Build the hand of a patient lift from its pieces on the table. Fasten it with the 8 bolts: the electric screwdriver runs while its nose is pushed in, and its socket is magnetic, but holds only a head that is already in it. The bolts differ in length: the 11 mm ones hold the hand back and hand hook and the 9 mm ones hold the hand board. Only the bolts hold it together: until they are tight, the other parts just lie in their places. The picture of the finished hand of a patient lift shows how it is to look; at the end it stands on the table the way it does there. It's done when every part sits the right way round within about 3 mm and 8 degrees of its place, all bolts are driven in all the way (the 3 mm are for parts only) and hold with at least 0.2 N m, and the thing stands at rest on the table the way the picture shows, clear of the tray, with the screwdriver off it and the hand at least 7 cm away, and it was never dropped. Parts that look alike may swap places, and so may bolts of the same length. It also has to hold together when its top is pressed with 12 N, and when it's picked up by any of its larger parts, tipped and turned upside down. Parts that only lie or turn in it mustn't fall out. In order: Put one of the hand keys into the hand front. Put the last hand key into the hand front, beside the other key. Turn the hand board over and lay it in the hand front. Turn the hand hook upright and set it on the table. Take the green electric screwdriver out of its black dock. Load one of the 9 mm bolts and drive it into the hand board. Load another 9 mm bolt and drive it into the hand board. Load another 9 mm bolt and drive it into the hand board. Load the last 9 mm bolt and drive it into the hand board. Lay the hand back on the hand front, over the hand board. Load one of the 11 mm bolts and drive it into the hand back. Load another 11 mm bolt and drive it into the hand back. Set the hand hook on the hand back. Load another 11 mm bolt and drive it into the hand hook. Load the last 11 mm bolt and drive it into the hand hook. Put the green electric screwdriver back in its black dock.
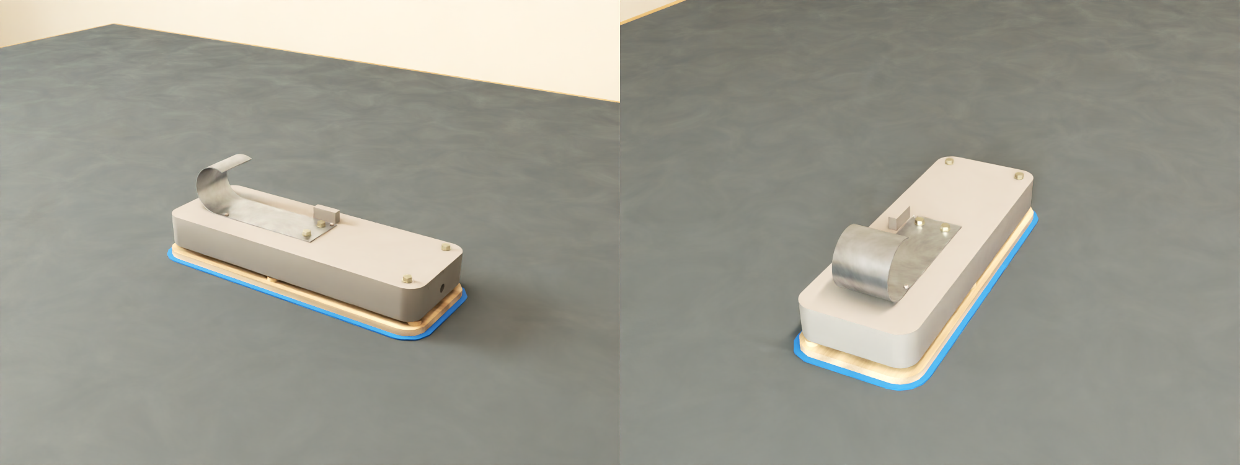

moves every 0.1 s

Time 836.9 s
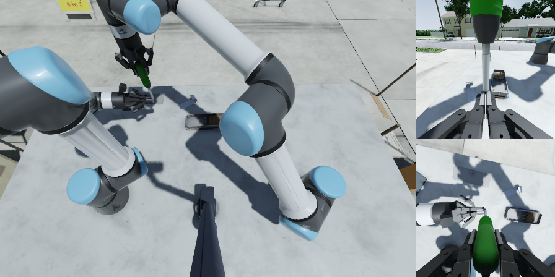C562 R435627393501600501598499521031 L432670392595524520521500402002

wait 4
R500500500499498500500
R500500500499488500500
R500500500499478500500
R500500500499473500500
R500500500499473500500
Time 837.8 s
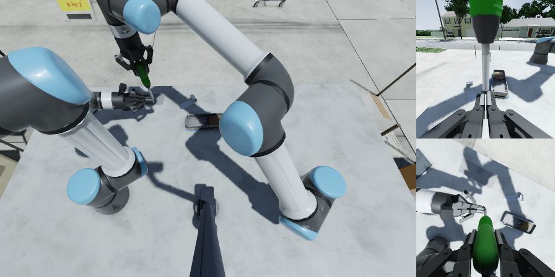C562 R435627393501600500588499547031 L433670392595524520521500402002

R501500500499473500500
R501500499499478500500
R501500499499499500500
R500500499499521500500
R500500499499531500500
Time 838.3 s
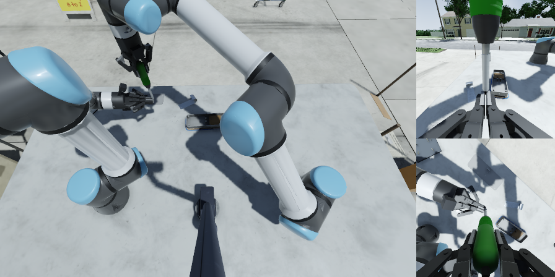C562 R435627393500600500577499563031 L433670392595524520521500402002

R500500499499532500500
R500500499499533500500
R500500499499533500500
R500500500499532500500
R501500500499532500500
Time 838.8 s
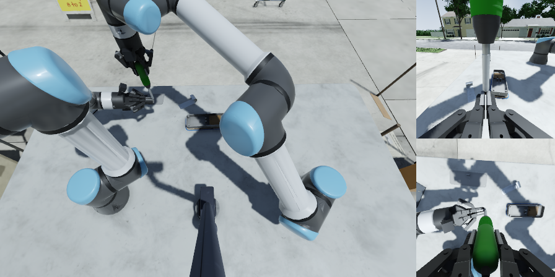C562 R435627393500600501600500501031 L433670392595524520521500402002

R501500499499532500500
R500499499499527500500
R500499499499502500500
R500500499499475500500
R500500499499462500500
